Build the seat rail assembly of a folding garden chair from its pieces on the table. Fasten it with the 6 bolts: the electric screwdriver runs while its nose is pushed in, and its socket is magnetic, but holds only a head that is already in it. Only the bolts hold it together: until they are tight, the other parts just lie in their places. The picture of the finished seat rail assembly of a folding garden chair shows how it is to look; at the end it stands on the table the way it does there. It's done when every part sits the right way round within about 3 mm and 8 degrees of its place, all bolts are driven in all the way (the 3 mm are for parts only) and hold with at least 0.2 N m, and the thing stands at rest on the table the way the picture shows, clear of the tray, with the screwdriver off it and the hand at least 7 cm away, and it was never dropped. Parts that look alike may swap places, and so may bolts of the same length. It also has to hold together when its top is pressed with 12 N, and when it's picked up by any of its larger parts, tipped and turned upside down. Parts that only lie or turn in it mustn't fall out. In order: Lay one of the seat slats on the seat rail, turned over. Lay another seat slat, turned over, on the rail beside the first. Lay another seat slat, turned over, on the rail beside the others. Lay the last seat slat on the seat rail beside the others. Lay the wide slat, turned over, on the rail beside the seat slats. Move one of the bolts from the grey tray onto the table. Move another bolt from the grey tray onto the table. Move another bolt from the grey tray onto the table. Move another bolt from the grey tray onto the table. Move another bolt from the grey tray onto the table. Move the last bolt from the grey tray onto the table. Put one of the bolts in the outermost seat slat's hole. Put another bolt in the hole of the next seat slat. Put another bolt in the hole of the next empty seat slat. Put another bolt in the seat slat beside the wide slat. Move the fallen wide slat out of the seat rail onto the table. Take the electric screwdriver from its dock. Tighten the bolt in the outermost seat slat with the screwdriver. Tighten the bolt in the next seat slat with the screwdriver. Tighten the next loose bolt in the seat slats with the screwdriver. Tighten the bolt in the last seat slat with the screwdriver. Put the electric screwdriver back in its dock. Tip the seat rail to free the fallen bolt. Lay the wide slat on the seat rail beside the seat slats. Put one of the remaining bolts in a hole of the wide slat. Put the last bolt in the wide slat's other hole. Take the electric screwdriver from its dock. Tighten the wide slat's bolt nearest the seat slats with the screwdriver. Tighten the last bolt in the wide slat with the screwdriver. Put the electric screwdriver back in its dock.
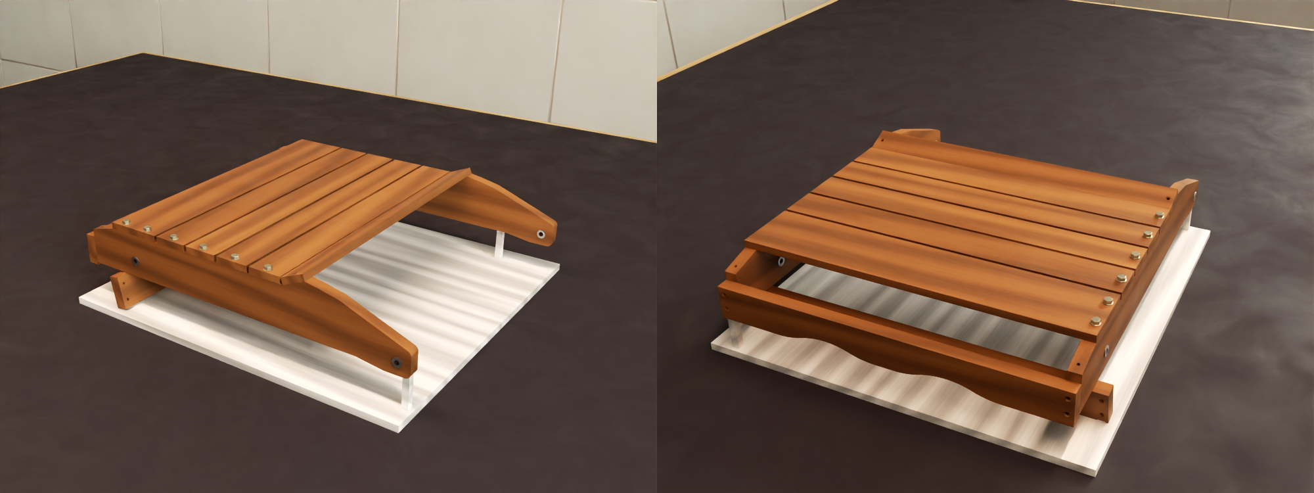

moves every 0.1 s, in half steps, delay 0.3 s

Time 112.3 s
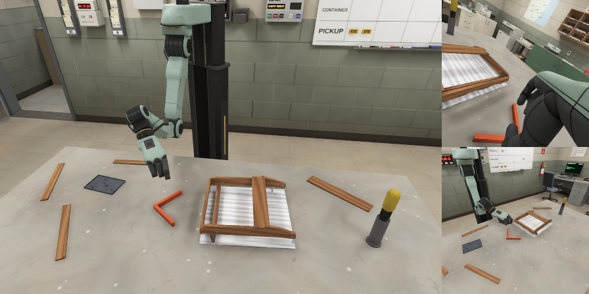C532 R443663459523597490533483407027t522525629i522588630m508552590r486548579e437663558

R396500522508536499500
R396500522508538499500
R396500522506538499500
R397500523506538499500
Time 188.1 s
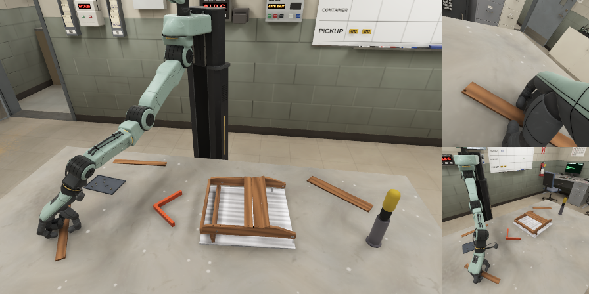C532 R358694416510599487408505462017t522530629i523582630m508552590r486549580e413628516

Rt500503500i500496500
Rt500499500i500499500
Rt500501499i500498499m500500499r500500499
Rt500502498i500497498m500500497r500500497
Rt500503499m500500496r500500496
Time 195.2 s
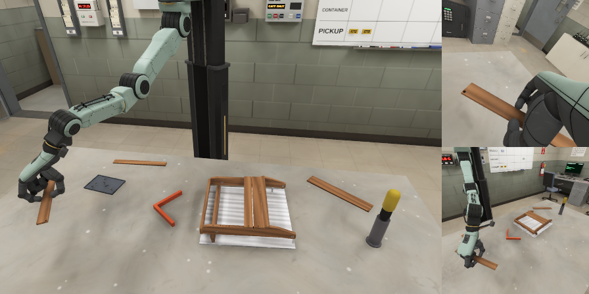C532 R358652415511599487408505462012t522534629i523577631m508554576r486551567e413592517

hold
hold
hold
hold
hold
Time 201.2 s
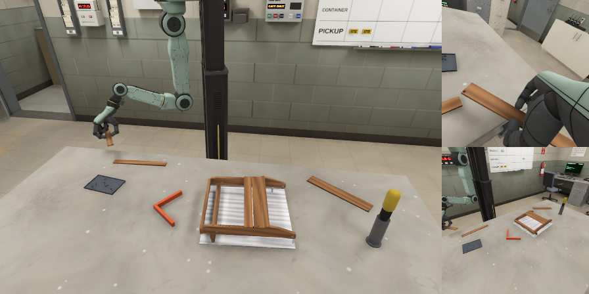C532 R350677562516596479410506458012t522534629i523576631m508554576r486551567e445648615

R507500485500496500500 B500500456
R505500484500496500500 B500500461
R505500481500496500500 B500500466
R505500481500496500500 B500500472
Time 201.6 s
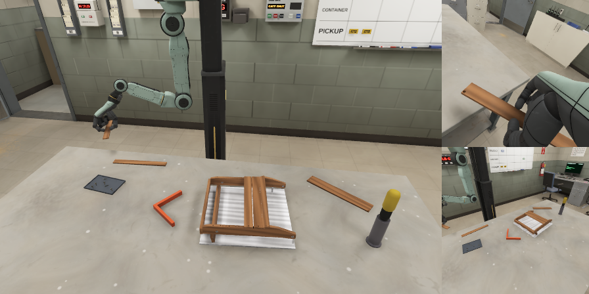C532 R343677580513596476404506472012t522534629i523576631m508554576r486551567e445648618

R506498479500494500500 B500500479
R506498477500494500500 B500500486
R504500475500494500500 B500500492
R504500475500494500500 B498500498
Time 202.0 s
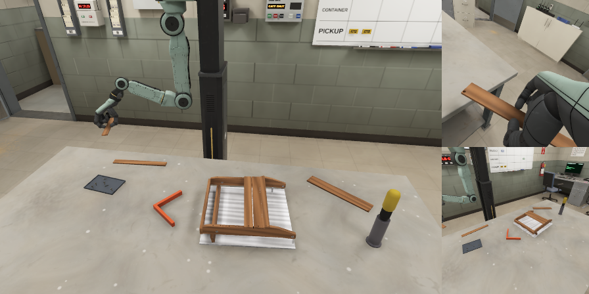C532 R341677588511596476402506480012t522534629i523576631m508554576r486551567e445648619

R505500478500494500500 B493500500
R507500485 B486500501
R506498492 B478500501
R504496498499500502500 B471500501
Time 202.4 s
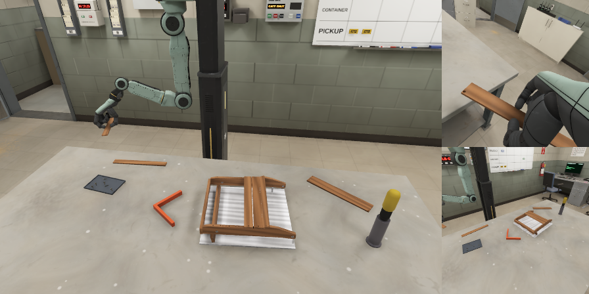C532 R341677587511596476403506478012t522534629i523576631m508554576r486551567e445648620

B464500500
B457500500
B451500500
Rt501505498 B447500500
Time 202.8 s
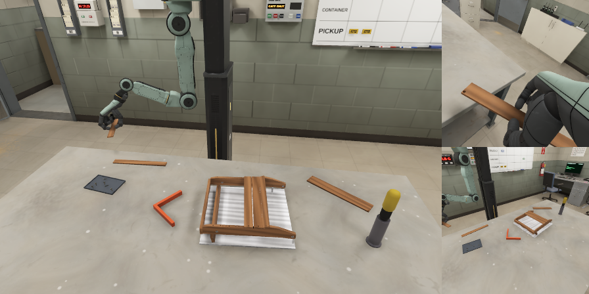C532 R349677583512596476403506476012t522534629i523576631m508554576r486551567e454648618

B444500500
B441500500
B439500500
B438500500
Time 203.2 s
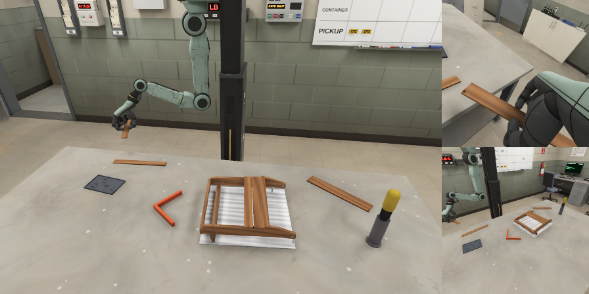C532 R372677579512596476403506476012t523534629i523576631m508554576r486551567e475648615

B439500501
R501500498 B441500501
B443500500
B446500500
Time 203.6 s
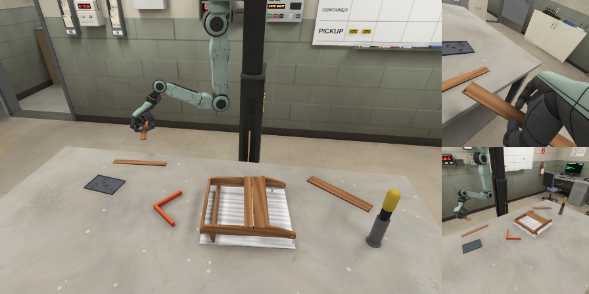C532 R395677575512596476403506476012t523534629i523576631m508554576r486551567e502648610

R499500502t500505497 B450500500
B455500500
B462500500
B468500500
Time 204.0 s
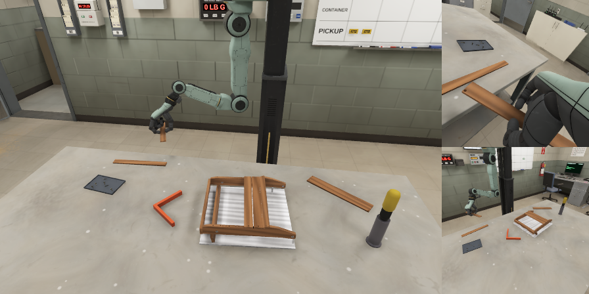C532 R424677569511596476403505476012t523534629i523576631m508554576r486551567e527648605

B475500500
B483500500
B491500500
R498502499 B497500502
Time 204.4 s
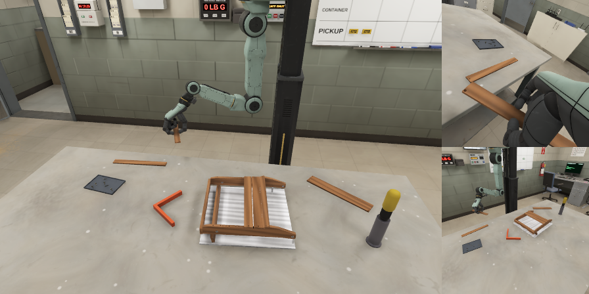C532 R440677566511596476403505476012t523534629i523576631m508554576r486551567e544648602

R499502494500498497500 B500500509
R502500484501496498500 B500500520
R508498471500492500500 B500500531
R513498464500490500500 B500500540
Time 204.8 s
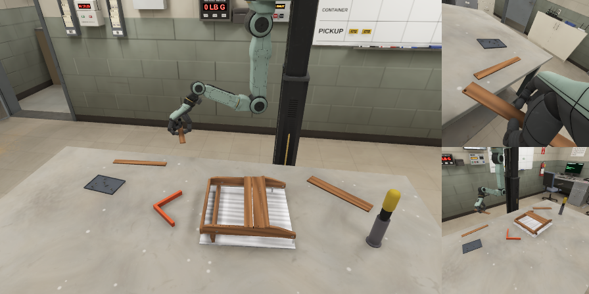C532 R446677565511596476403505476012t523534629i523576631m508554576r486551567e549648601

R513500467500492500500 B500500548
R512500472500494500500 B500500554
R512500476500494500500 B501500558
R511500480499494502500 B500500561
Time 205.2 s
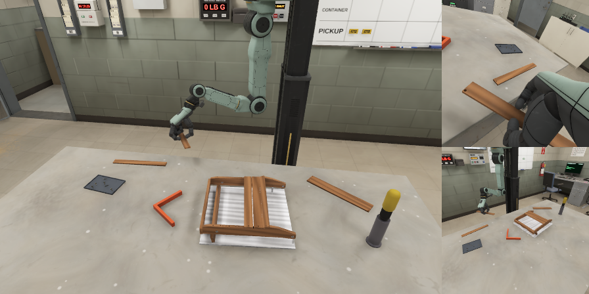C532 R452677550515596478408506462012t523534629i523576631m508554576r486551567e548648600

R508500486 B500500562
B500500560
R500500503 B500500556
R494500508 B500500550
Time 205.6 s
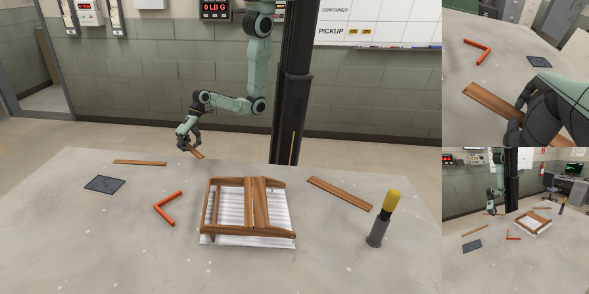C532 R463677528519596482417506445012t523534629i523576631m508554576r486551567e547648597

R488500511500504500500 B500500544
R485500516500506500500 B500500536
R482500519500506500500 B500500526
R477498522500508500500 B500500515
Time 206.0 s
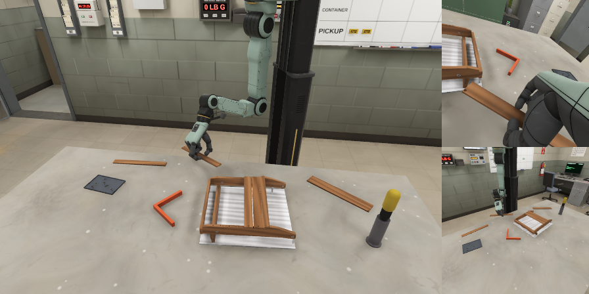C532 R479677509522596486430506429012t523534629i523576631m508554576r486551567e548648594

R472498526500510500500t499505498
R473500524500508500500
R479500519500506500500
R488500511t500505497
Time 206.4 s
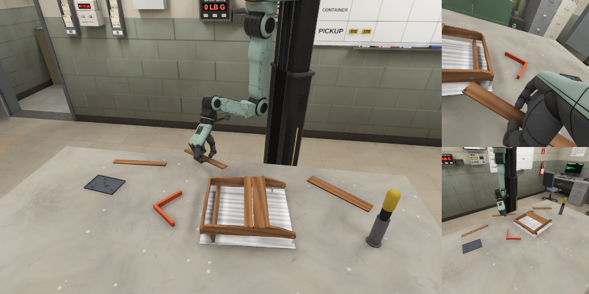C532 R483677505523596486432506426012t523534629i523576631m508554576r486551567e549648593

hold
hold
hold
hold
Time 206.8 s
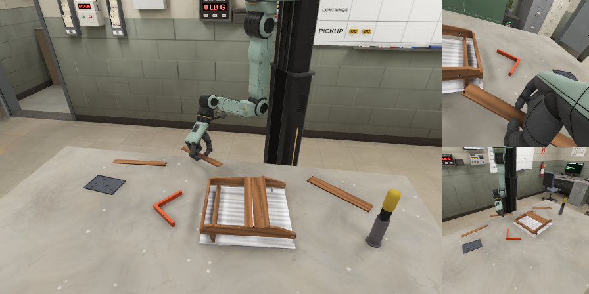C532 R478677510522596485429506430012t522534629i523576631m508554576r486551567e549648593

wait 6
R500498500
R495486496
R488472490
R476452478
R466438465
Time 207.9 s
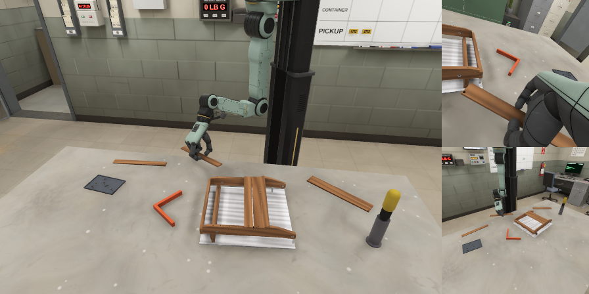C532 R478677510522596485429506430012t522534629i523576631m508554576r486551567e549648593

R452446451
R441466440
R433484433i501494498
R431496432
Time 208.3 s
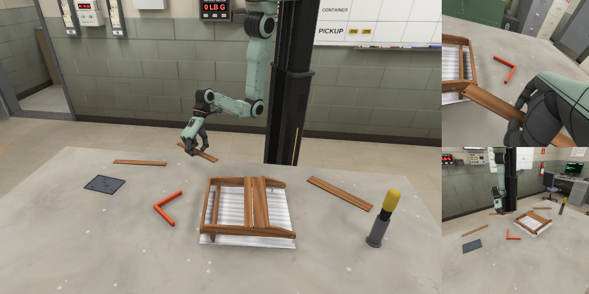C532 R474669506522596485429505430012t522534629i523576631m508554576r486551567e541648586

R431500432
R433504433
R436524439499502502500
R443544447
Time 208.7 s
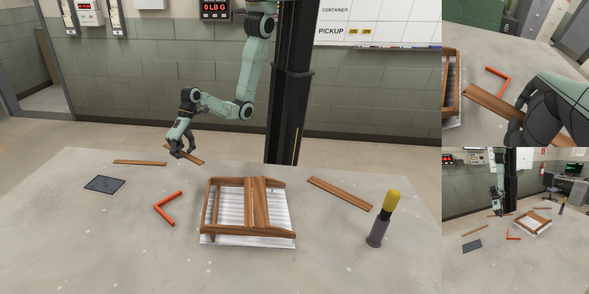C532 R459662491523596486429506430012t522535629i523577631m508554576r486551567e525645572

R459556462
R474556474
R486544486
R491526493
